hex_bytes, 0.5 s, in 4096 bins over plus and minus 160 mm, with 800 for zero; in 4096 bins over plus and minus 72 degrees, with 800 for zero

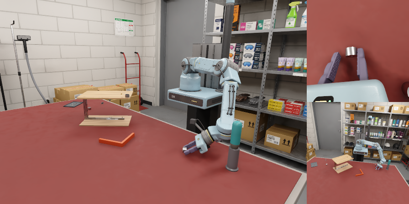R 155 432 821, -83 54 11, 13 0 99, 40. Base. Camera 450, 0 26 97, 100 -1 0

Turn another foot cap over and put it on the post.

80F8308077FF7DD7FE7BC800800800
